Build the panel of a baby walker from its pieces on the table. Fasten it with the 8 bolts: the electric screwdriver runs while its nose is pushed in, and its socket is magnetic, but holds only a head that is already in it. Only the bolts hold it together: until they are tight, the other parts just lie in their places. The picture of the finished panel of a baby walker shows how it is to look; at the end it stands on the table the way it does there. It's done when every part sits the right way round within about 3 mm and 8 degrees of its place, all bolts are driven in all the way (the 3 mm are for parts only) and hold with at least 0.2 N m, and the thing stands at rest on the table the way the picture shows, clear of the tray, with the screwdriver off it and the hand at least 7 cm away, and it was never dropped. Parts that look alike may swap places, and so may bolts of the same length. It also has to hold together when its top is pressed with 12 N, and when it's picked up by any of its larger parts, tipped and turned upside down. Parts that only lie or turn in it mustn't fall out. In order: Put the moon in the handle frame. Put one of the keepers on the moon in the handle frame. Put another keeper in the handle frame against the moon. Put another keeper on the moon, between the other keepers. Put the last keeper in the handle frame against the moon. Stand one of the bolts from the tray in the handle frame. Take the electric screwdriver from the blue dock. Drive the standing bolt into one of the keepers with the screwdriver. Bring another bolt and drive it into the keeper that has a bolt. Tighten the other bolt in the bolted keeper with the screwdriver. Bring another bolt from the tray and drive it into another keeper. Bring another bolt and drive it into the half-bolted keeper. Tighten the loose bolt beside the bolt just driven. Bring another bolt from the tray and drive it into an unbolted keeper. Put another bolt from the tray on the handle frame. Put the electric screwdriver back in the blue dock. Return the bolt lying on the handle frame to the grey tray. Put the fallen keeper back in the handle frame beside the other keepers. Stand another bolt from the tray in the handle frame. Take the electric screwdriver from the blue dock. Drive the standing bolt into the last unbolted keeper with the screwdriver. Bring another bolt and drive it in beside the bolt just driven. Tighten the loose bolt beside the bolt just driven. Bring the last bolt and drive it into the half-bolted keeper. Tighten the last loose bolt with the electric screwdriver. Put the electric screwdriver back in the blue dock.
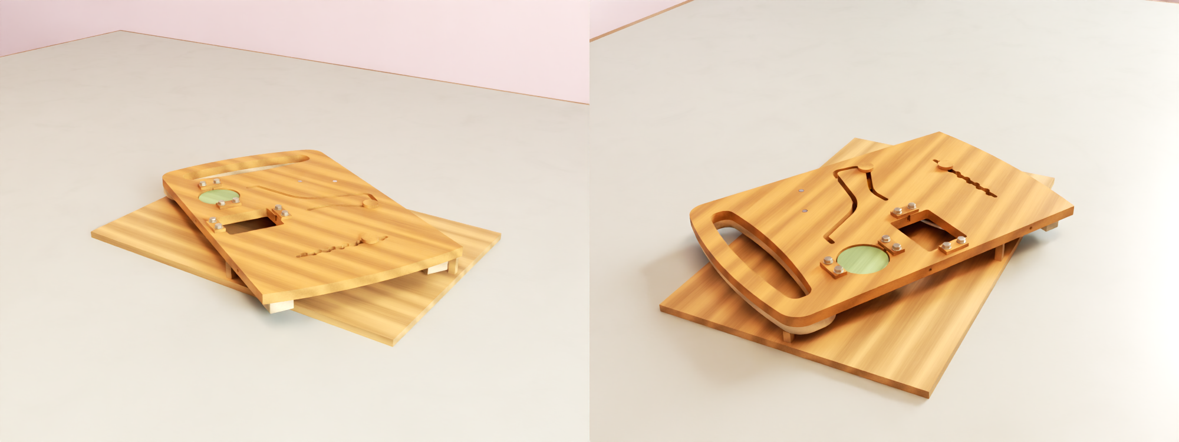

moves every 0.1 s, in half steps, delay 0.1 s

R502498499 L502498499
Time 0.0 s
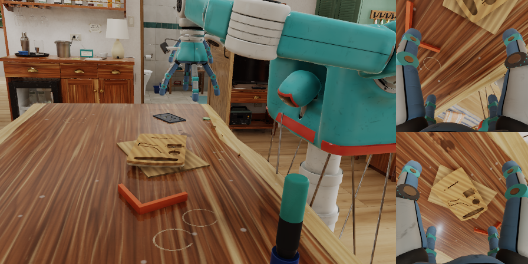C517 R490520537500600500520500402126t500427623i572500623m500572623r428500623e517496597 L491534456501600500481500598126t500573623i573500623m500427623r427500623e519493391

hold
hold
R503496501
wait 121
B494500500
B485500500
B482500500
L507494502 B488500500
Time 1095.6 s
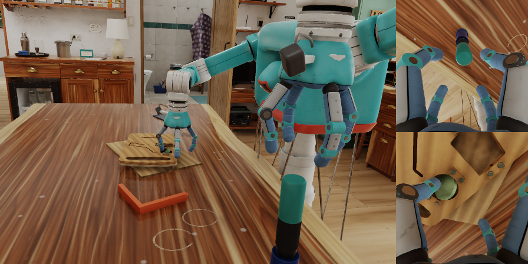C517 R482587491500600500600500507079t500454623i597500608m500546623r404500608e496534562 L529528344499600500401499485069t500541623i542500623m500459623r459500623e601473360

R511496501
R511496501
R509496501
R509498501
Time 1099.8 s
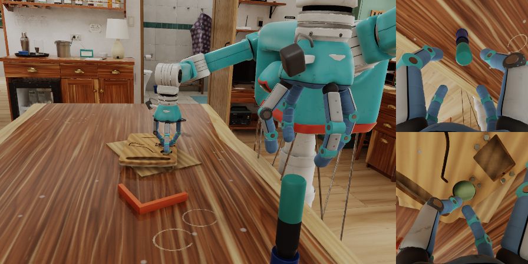C517 R474581488500600501600500507004t500491623i597500608m500509623r405500609e494529558 L529528345499600500401499485069t500541623i542500623m500459623r459500623e601473360

hold
Ri501500499
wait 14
R499504504499500498500
R497514509501500496500
R497516511
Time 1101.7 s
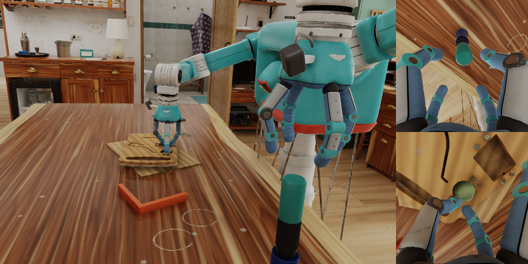C517 R474583489501600500600499507004t500491623i595500610m500509623r405500609e495529558 L529528344499600500401499485069t500541623i542500623m500459623r459500623e601473360

R500512506499500498500
R499508504
R499504503
R500502500
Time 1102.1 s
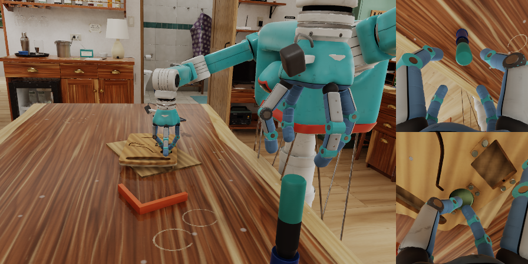C517 R473586490502600500600498507004t500491623i595500610m500509623r405500609e495530559 L529528345499600500401499485069t500541623i542500623m500459623r459500623e601473360

R502502499
R503502501
R503502501
R500502500
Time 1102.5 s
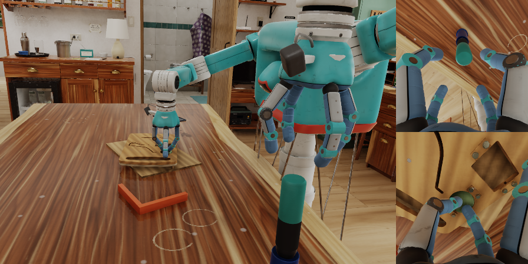C517 R473587490502600500600498507004t500491623i595500610m500509623r405500609e495531559 L529528344499600500401499485069t500541623i542500623m500459623r459500623e601473360

R500504500
R502504499
R502502499
hold
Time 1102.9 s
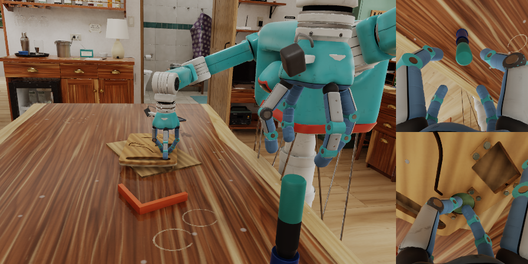C517 R473588490502600500600498507004t500491623i595500610m500508623r405500609e495531559 L529528345499600500401499485069t500541623i542500623m500459623r459500623e601473360

hold
hold
R500500500
Rm500501501
R502498499
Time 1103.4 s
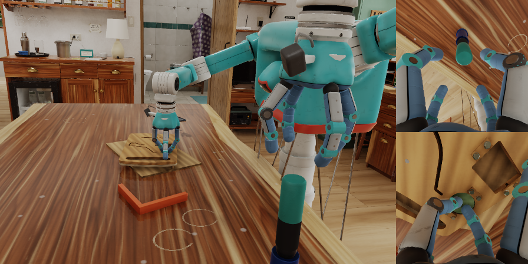C517 R473588490502600500600498507003t500492623i595500610m500508623r405500609e495531558 L529528345499600500401499485069t500541623i542500623m500459623r459500623e601473360

R502496499m500502501
hold
R501494502
R501490502
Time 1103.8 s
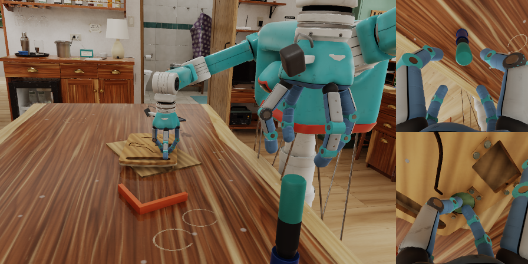C517 R473588490502600500600498507004t500491623i595500610m500509623r405500609e495531558 L529528345499600500401499485069t500541623i542500623m500459623r459500623e601473360

R501484497
R504478492499500504500m500499500
R506476492
R504476494
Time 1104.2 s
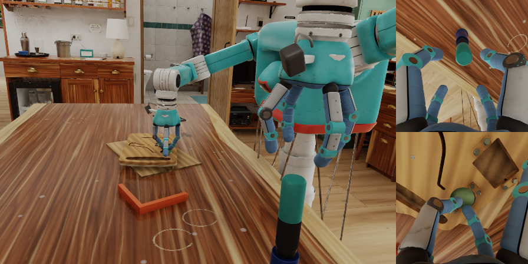C517 R474585489500600500600500507005t500491623i595500610m500509624r405500609e495530558 L529528344499600500401499485069t500541623i542500623m500459623r459500623e601473360

R504478494
R503484495
hold
hold
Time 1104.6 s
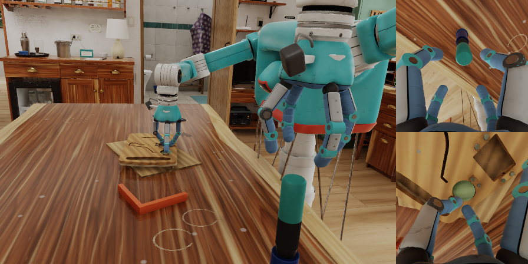C517 R474581488500600500600500507004t500491623i595500610m500509623r405500609e494528558 L529528344499600500401499485069t500541623i542500623m500459623r459500623e601473360

R503496501
hold
hold
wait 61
R500500500501500502500
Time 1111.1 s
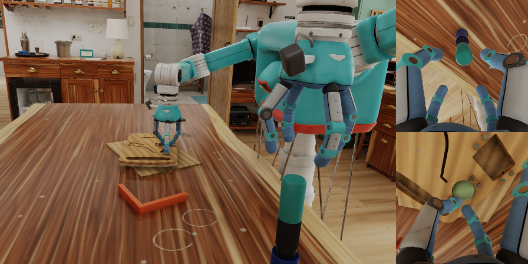C517 R474581488500600500600500507004t500491623i595500610m500509623r405500609e494528558 L529528345499600500401499485069t500541623i542500623m500459623r459500623e601473360

R499506503
R500512506
R499516509501500502500
R498516507499500503500
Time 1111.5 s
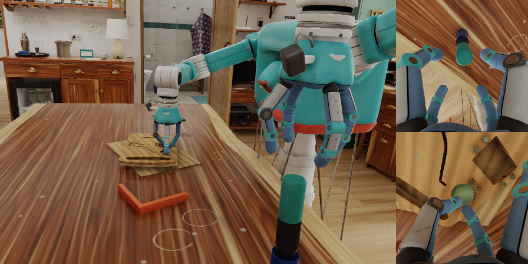C517 R474585489499600501600501507004t500491623i595500610m500509623r405500609e495530559 L529528345499600500401499485069t500541623i542500623m500459623r459500623e601473360

R497510505
R499504504
R501502502
R500502500
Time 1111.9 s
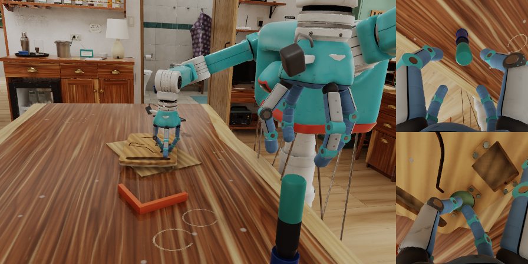C517 R473587490499600500600501507004t500491623i595500610m500509623r405500609e495531560 L529528345499600500401499485069t500541623i542500623m500459623r459500623e601473360

R500502500
R503502501
R503502501
R502502499
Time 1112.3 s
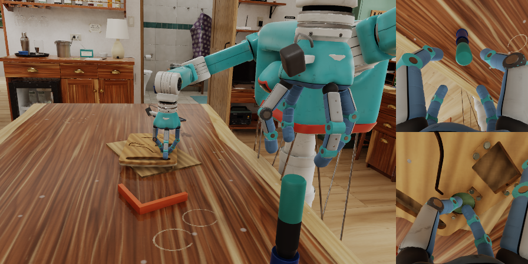C517 R473588490499600500600501507004t500491623i595500610m500508623r405500609e495531559 L529528345499600500401499485069t500541623i542500623m500459623r459500623e601473360

R500502500
R501502502
Rm500501500
hold
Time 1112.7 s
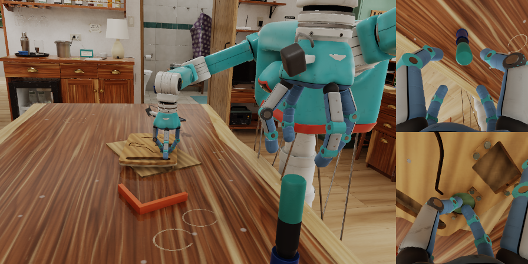C517 R473588490498600500600502507003t500491623i595500610m500508623r405500609e495531560 L529528345499600500401499485069t500541623i542500623m500459623r459500623e601473360

hold
hold
hold
Rm500502501
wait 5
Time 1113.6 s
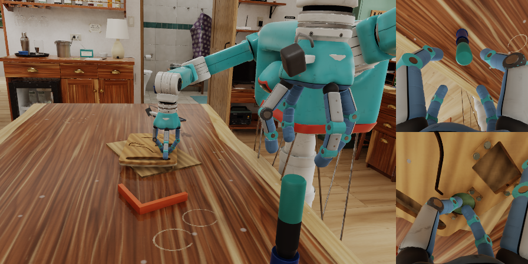C517 R473588490498600500600502507003t500491623i595500610m500508622r405500609e495531560 L529528345499600500401499485069t500541623i542500623m500459623r459500623e601473360

Rm500502502
hold
hold
R503500501m500503502
hold
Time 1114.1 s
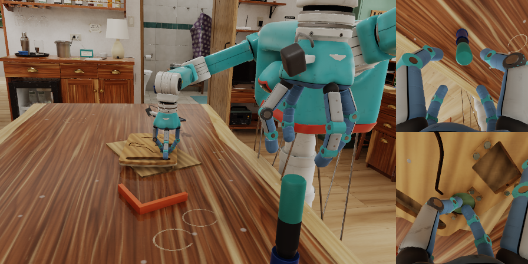C517 R473588490498600500600502507003t500491623i595500610m500508623r405500609e495531560 L529528345499600500401499485069t500541623i542500623m500459623r459500623e601473360

hold
R503498501
hold
R500496500m500503501
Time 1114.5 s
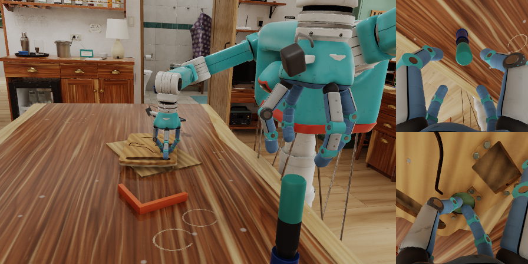C517 R473588490498600500600502507003t500491623i595500610m500508623r405500609e495531560 L529528345499600500401499485069t500541623i542500623m500459623r459500623e601473360

R500494500
R502490499
R502486499m500499499
R501480497501500497500
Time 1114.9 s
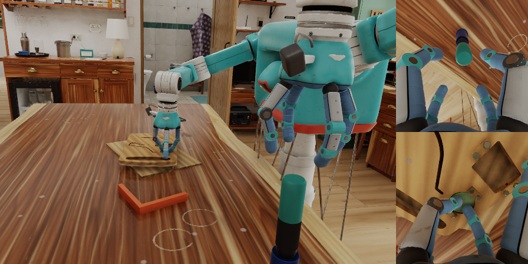C517 R473587490499600500600501507006t500491623i595500610m500511624r405500609e495531560 L529528345499600500401499485069t500541623i542500623m500459623r459500623e601473360

R502476493
R503476489
R505478490m500499500
R504484494
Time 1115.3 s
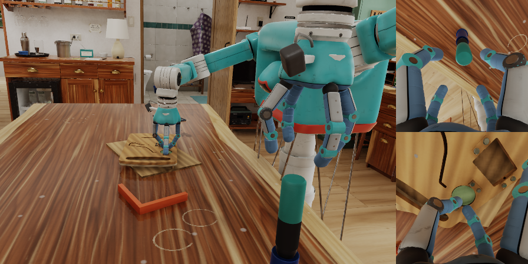C517 R474583488500600501600500507005t500491623i595500610m500509623r405500609e494528558 L529528344499600500401499485069t500541623i542500623m500459623r459500623e601473360

R503490497
hold
hold
hold
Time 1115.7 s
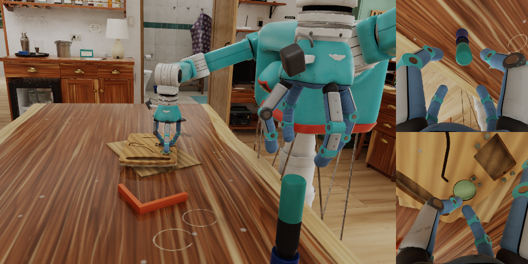C517 R474581488500600501600500507004t500491623i595500610m500509623r405500609e494528557 L529528345499600500401499485069t500541623i542500623m500459623r459500623e601473360

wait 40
Rt500499500m500501500
R501486504t500496500m500504500
R501472510t500499500m500502500
R502456518t500491500m500509500
R502442525t500495500m500504500
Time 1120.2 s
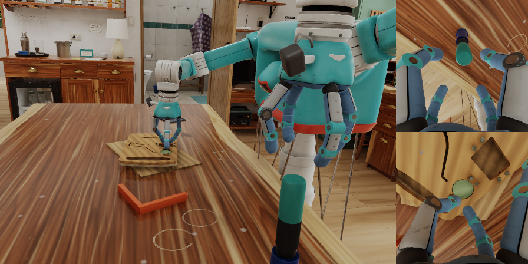C517 R474578489500600501600500507009t500489623i595500610m500511623r405500609e494527558 L529528344499600500401499485069t500541623i542500623m500459623r459500623e601473360

R501440527t500492500m500509500e492484526
R502448525t500495500m500505500
R502462518t500492500m500509500
R500474513t500493500m500509500e494478513
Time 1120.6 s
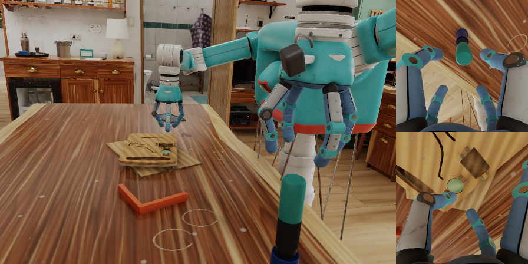C517 R474567495500600500600500507025t500480623i595500610m500519623r405500609e492523564 L529528345499600500401499485069t500541623i542500623m500459623r459500623e601473360

R502486506m500507500
Rt500497500
hold
hold
hold
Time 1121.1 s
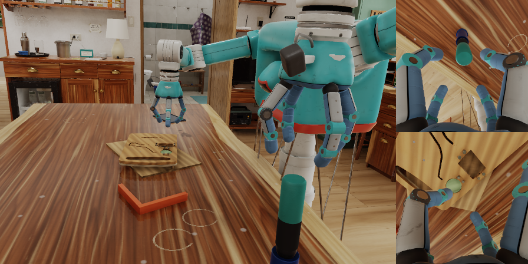C517 R474565496500600501600500507040t500473623i595500610m500527623r405500609e491520565 L529528345499600500401499485069t500541623i542500623m500459623r459500623e601472360

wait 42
R496490506
R485482513
R475472521
R466462526
R463458529e494466519
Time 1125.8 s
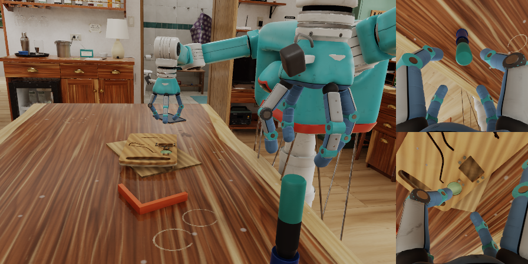C517 R471562498500600501600500507040t500473623i595500610m500527623r405500609e490518567 L529528345499600500401499485069t500541623i542500623m500459623r459500623e601472360

R468460525e491458518
R475468519
R483480512
R492488507
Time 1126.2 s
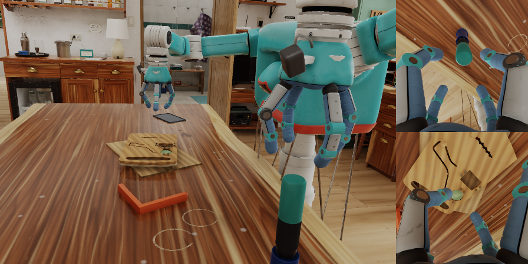C517 R464554504500600501600500507040t500473623i595500610m500527623r405500609e489511571 L529529345499600500401499485069t500541623i542500623m500459623r459500623e601473360

hold
hold
hold
hold
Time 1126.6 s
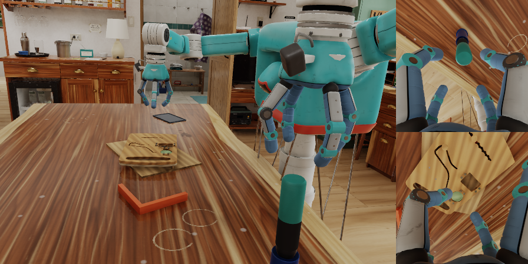C517 R463553505500600501600500507040t500473623i595500610m500527623r405500609e489510571 L529528345499600500401499485069t500541623i542500623m500459623r459500623e601473360

hold
hold
hold
hold
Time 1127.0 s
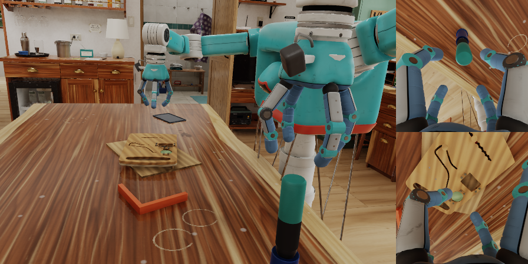C517 R463553505500600501600500507040t500473623i595500610m500527623r405500609e489510571 L529528345499600500401499485069t500541623i542500623m500459623r459500623e601473360

hold
hold
hold
hold
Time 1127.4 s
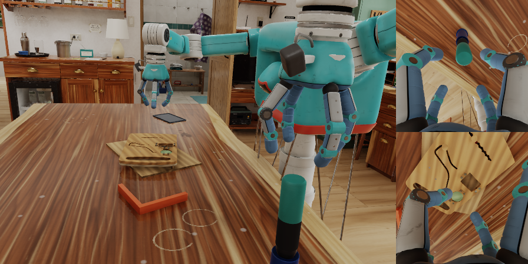C517 R463553505500600501600500507040t500473623i595500610m500527623r405500609e489510571 L529528345499600500401499485069t500541623i542500623m500459623r459500623e601473360

done
